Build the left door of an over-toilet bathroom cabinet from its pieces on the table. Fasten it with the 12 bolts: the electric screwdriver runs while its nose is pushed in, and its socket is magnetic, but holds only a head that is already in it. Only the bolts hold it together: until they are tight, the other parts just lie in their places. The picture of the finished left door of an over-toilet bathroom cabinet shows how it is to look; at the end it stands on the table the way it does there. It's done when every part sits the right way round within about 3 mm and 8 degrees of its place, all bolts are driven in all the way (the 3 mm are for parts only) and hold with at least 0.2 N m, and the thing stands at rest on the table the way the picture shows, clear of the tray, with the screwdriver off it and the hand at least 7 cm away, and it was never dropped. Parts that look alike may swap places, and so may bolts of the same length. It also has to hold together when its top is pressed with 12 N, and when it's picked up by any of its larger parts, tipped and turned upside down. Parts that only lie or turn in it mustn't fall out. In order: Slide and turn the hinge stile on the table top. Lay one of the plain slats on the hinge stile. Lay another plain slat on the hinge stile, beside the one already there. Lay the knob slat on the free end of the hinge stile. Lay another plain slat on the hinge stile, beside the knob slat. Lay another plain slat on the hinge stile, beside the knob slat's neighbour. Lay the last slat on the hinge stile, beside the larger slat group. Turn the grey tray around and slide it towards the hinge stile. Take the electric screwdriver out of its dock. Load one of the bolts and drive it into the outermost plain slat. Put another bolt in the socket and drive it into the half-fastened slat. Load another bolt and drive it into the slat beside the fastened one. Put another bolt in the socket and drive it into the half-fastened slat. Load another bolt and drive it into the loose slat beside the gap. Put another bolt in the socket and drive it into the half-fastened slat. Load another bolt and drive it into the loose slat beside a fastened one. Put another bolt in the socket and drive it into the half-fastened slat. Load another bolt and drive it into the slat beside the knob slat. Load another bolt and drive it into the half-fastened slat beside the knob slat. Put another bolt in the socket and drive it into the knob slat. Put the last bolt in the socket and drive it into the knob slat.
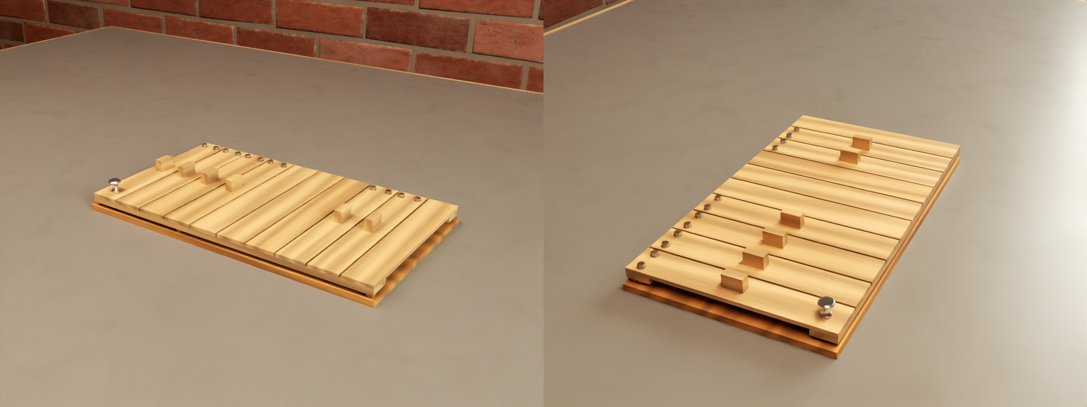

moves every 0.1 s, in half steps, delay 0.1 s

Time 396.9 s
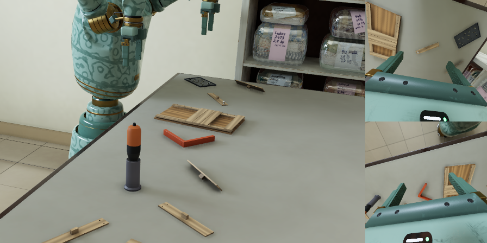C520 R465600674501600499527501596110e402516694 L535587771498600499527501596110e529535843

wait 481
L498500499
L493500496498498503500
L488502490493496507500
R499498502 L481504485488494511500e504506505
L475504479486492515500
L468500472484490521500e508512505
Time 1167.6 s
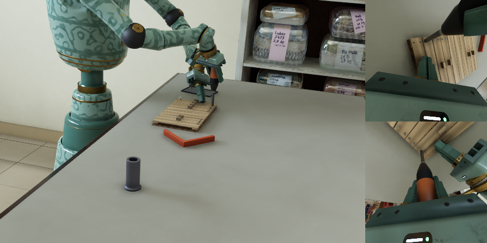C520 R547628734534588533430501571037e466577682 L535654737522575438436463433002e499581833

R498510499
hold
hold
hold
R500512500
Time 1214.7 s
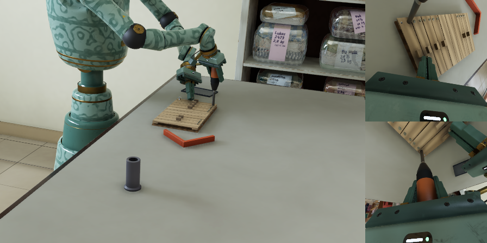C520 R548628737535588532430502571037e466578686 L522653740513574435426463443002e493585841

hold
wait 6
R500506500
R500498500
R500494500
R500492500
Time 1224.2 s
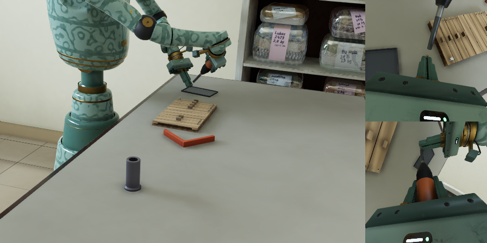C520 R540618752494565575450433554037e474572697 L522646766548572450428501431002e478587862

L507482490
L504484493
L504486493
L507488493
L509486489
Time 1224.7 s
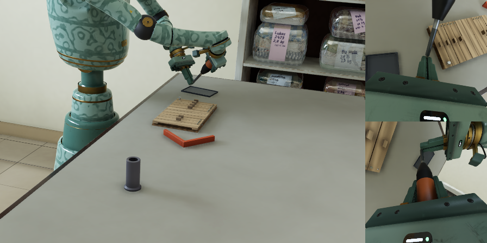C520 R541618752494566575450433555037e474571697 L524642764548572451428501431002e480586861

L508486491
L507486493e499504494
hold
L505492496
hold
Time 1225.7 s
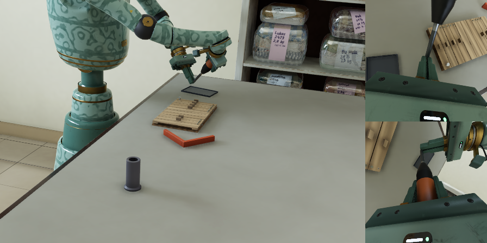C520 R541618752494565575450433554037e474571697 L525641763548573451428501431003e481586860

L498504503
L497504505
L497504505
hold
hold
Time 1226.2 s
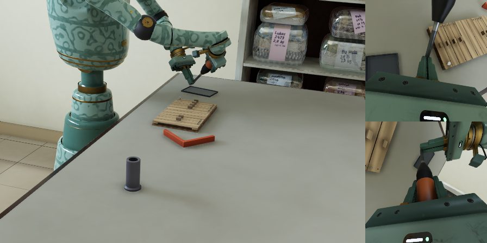C520 R540619752494565575450433555037e474572697 L524643764548572450428501431002e480586861

hold
hold
L497500501
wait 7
L500502500500500500508
R499498497
L496498502
R499496497 L493490503
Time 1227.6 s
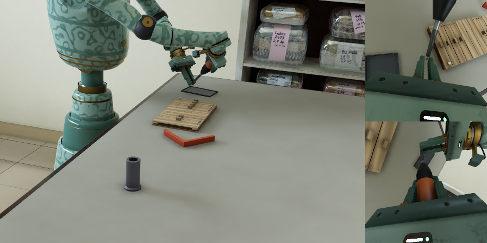C520 R540619752494565575450433554037e474572697 L524643764548572450428501431010e479587861

R504486493 L491486506
R512476486 L491484511
R515476481496500495500 L491484503503500499500
R512484482489500488500 L491488492507498497500
R511492483482498481500 L494494477513498494500
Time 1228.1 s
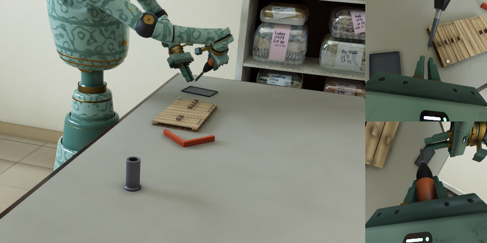C520 R543615749497569573447437557037e475570695 L522639765549573452428503431010e479586862

R509500487476498477500 L497500465517498492500
R509502487475498476500 L500506457521498490500
R509502487476500475500 L501510451522498488500
R509500487476498475500 L501514448522500488497
R510502485474498474500 L498518451521500490500
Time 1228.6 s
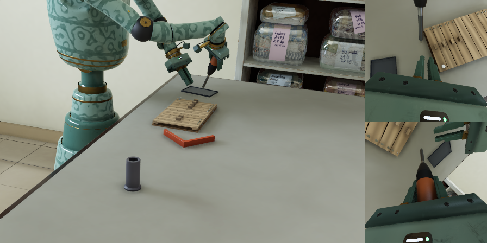C520 R546615745513583555435465568037e472572689 L522642754557575466430522432008e480594844

R510500488474498474500 L497518457518498490500
R509500487474498474500 L497516465517498492497
R508502488476500477500 L500512471514498493500
R508510488480500480500 L498510477510500495500
R505520492485500486500 L497508486505500496500
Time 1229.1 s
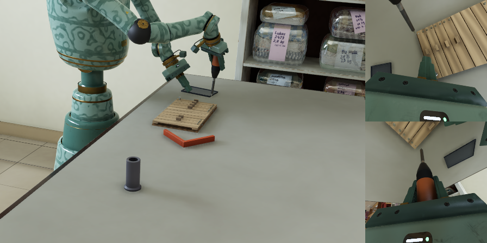C520 R549617741532588535430497571037e469574686 L522646745562575478433537436000e479598829

R501528496 L499502494
R499524497 L498500499
R498510499 L498498499500500500500
hold
hold
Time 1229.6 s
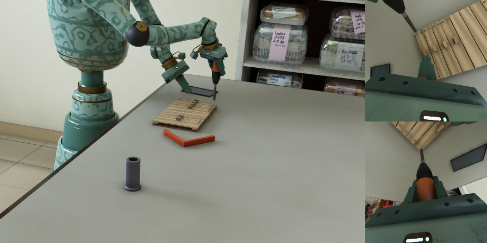C520 R549622741534588533430501571037e468576686 L521647744563575478433538436000e479598828

L499500502
hold
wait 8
R500498500498500499500
hold
hold
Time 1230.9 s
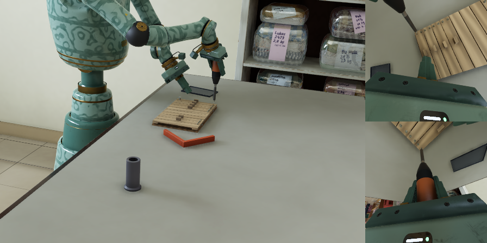C520 R549622741534588532430501571037e468576686 L521647744563575478433538436000e479598828

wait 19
R497498501
R499500502
R501504503
R501504503
R499502502
hold
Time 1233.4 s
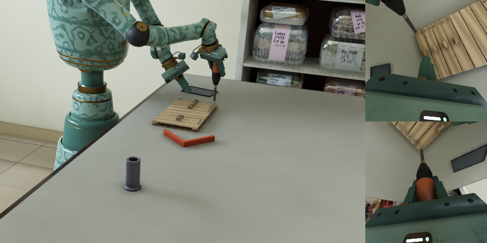C520 R549623741534588532430501571037e468576687 L521647744563575478433538436000e479598828

hold
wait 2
R500500500
R499504502
R498510503
R497510501
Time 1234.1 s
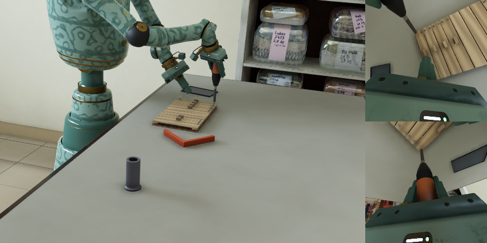C520 R549624741535588532430501571037e468577688 L521647744563575478433538436000e479598828

R497508501
hold
R497502501
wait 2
R498504499 L500500500
R498506499 L501506503500494500500
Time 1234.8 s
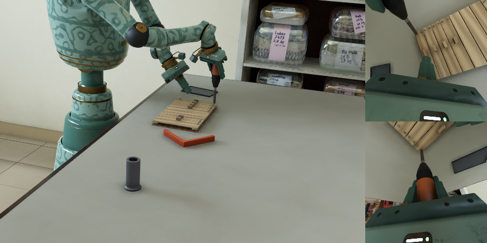C520 R549626742535588532430502571037e468577688 L521647744563575478433538436000e479598828

R498508499 L498514506500488500500
R497508501 L498522506500484500500
R497508501 L500524507500484500500
L499524504500488500500
R498508499 L501520503500492500500
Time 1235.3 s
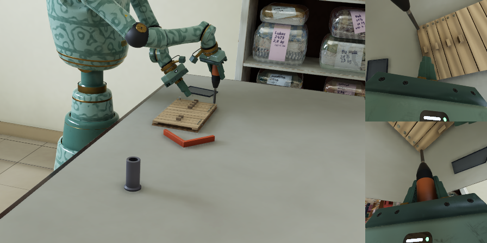C520 R549626742535588532430502571037e468578688 L521652745565575486441538429000e475600824

R500510500 L503516499
L506512499
hold
R497510501
hold
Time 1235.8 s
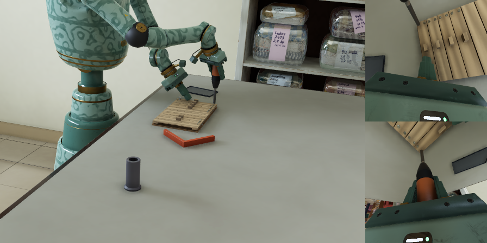C520 R549627742535588532430502571037e468578689 L522655746565575487443538427000e475600823

hold
hold
R500510500 L503504499
L503506499
hold
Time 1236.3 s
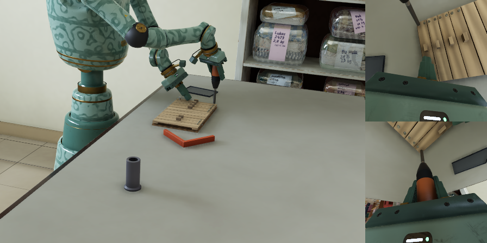C520 R549627742535588532430502571037e468578689 L522655746565575487443538427000e475600823

R498510499
hold
hold
R500512500
L503506499
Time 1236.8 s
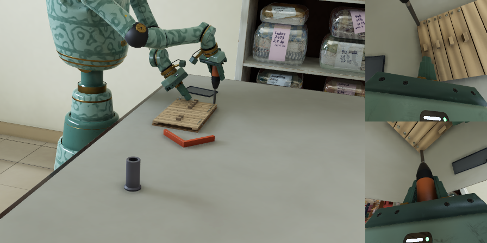C520 R549627741535588532430502571037e468578689 L522655746565575487443538427000e475601823

L503508499
hold
hold
hold
hold
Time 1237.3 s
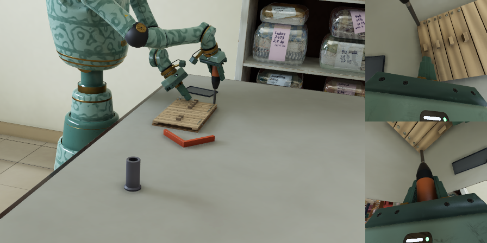C520 R549627742535588532430502571037e468578689 L522655745565575487443538427000e475601823

hold
hold
hold
hold
R497512501
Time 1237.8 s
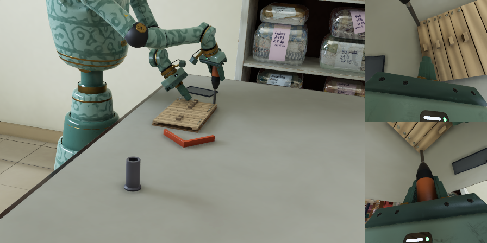C520 R549627741535588532430502571037e468578689 L522655745565575487443538427000e475601823

hold
hold
hold
R500510500
hold
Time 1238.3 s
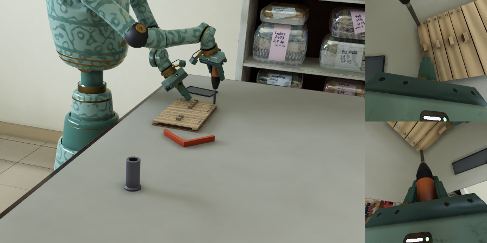C520 R549628742535588532430502571037e468578689 L522655745565575487443538427000e475601823

R500512500
hold
hold
hold
hold
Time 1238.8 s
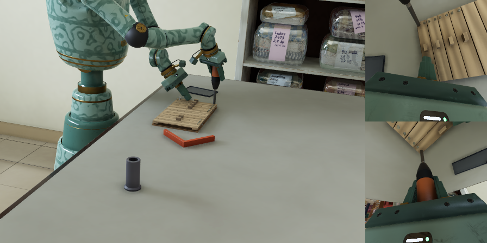C520 R549628742535588532430502571037e468578689 L522655745565574487443538427000e475601823

hold
hold
hold
hold
R498512499
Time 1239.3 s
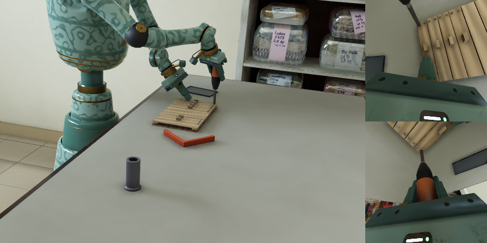C520 R549628742535588532430502571037e468578689 L522655745565575487443538427000e475601823

hold
R498510499
R500504500
R500498500
R500494500
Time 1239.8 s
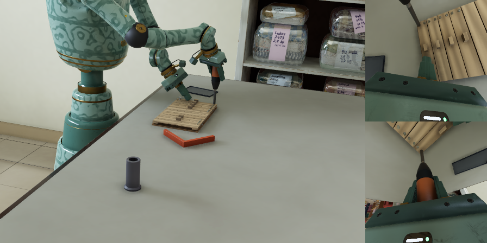C520 R549628741535588532430502571037e468578689 L522655745565575487443538427000e475601823

R498490499
R498486499
R497480501
hold
hold
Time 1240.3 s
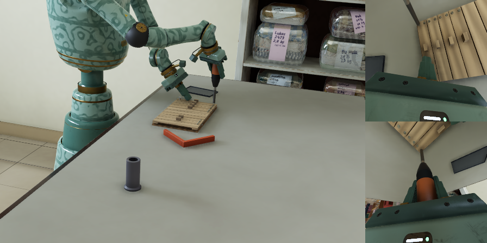C520 R549625742535588532430501571037e468577688 L522655745565575487443538427000e475601823

R501498498
hold
hold
hold
hold
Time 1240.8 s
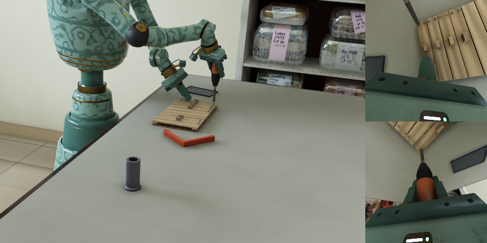C520 R549624742535588532430501571037e468577688 L522655745565575487443538427000e475601823

hold
hold
hold
hold
L503508499
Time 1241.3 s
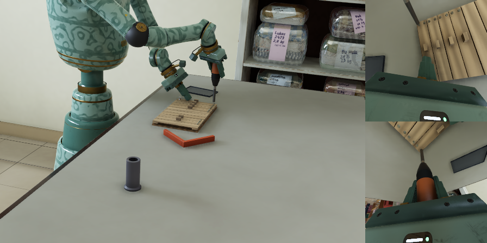C520 R549624742535588532430501571037e468577688 L522655745565575487443538427000e475601823

hold
hold
hold
hold
hold
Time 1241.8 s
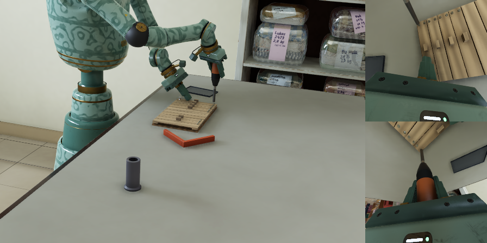C520 R549624742535588532430501571037e468577688 L522655745565575487443538427000e475601823

hold
hold
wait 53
R500492500 L502502501
R501476498 L502486501
R501456498 L502468501
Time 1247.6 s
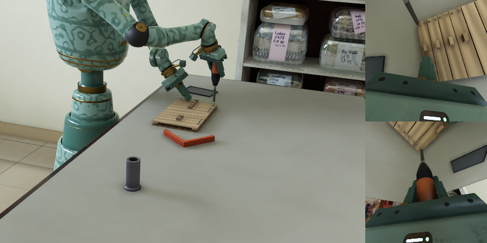C520 R549624742534588532430501571037e468577688 L522654745565575487443538427000e475601823

R497434498 L499446502
R493420493500502500500 L496432502
R491414477500506500500 L498422499
R483424456502514501500 L501418498
R472448429502524501500 L502422497
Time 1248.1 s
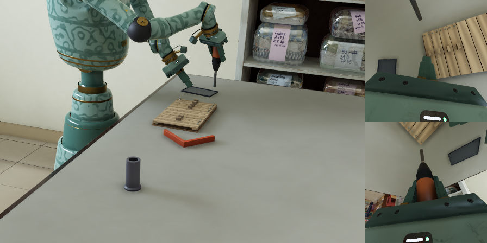C520 R548605738536588531433502574037e470572682 L522638746565575487442537427000e475600824

R466472409500530500500 L499432497
R466490402499532502500 L500448500
R464500402499534502500 L499466502
R461502403500534500500 L499482502
R459500402500534500500 L499494502
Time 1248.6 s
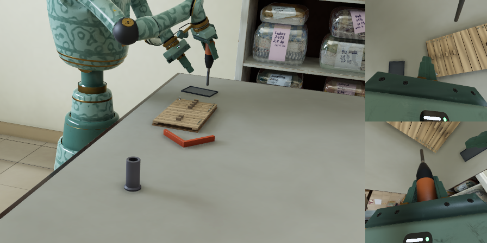C520 R538600712544588519459501591037e457571661 L522624745565575487442537427000e475601821

R460500400501534503500
R461500398501536503500e440498449
R462500397500536500500
R460502397500534500500
R459502399500534500500
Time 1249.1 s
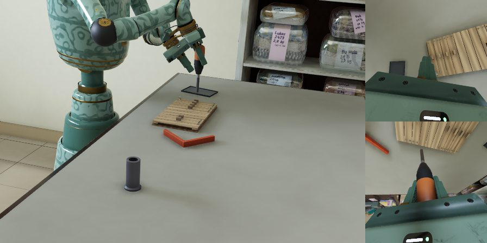C520 R527600685547588505489500599037e441569647 L522624745565575487442538427000e475601821

R459502402499534502500
R464500402499534502500
R464500398499534502500
R465502393500534500500
R463502395500534500500
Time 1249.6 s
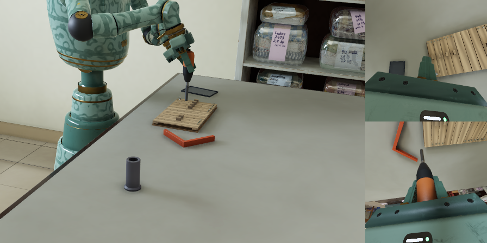C520 R517601658546588490521500598037e425563637 L522624745565575487442538427000e475601821

R460500400498534499500
R459496402497534501500
R459496402499534502500
R459498402500534500500
R459498399500534500500
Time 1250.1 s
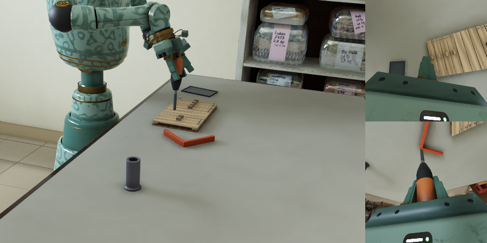C520 R507602633541588477548500588037e415557633 L522624745565575487442538427000e475601821

R457498398500534500500
R456500402500534500500
R457504405497534501500
R461502403497534501500
R464500405500532500500
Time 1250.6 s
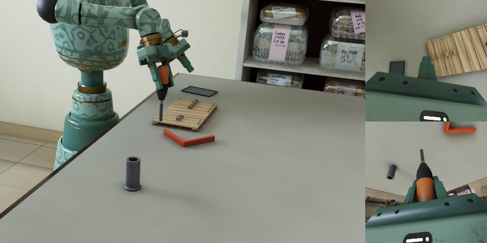C520 R496603607532588465573501569037e407550631 L522624745565575487442538427000e475601821

R465500415500528500500
R469498430500524500500
R476498449500520500500
R483496467497512501500
R493496486497506501500
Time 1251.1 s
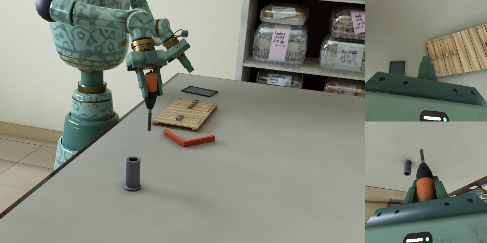C520 R488603587523588459587501550037e406548630 L522624745565575487442538427000e474601821

hold
hold
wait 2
B500498500
B500490500
B500479501
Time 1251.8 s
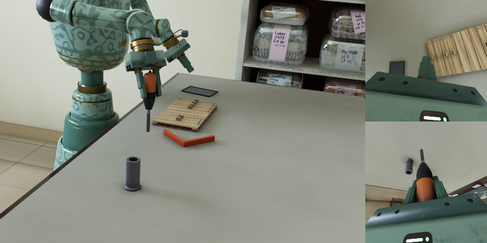C520 R487603586523588458587501549037e406549630 L522624745565575487442538427000e474601821

B500469501
B500464501
B501464501
B501467501
R499496504500500500500 B500475501
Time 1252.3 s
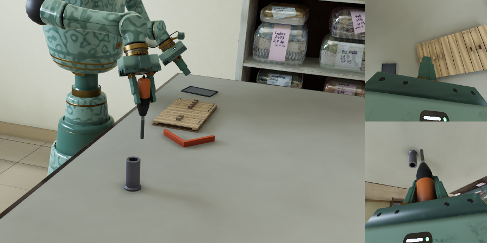C520 R484603571523588459587501549037e402549615 L518624730565575487443538427000e470601806

B500486501
hold
hold
hold
hold
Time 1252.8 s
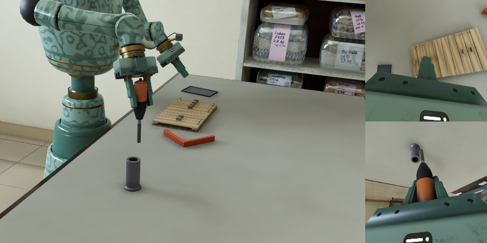C520 R483603565523588459587501550037e401549608 L517624724565575488443538427000e468601800

hold
hold
R501494503
hold
hold
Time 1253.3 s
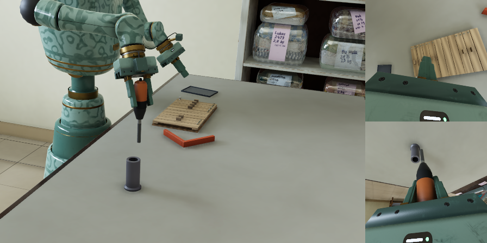C520 R483603565523588459587501550037e401549608 L517624724565575488443538427000e468601800

hold
hold
hold
hold
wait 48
R497498491
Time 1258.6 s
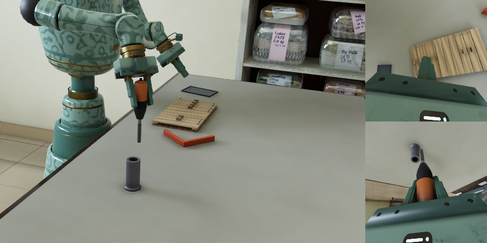C520 R483603565523588459587501550037e401549608 L517624724565575488443538427000e468601800

R494500477
R494502462
R491504451
R491508449
R492516454
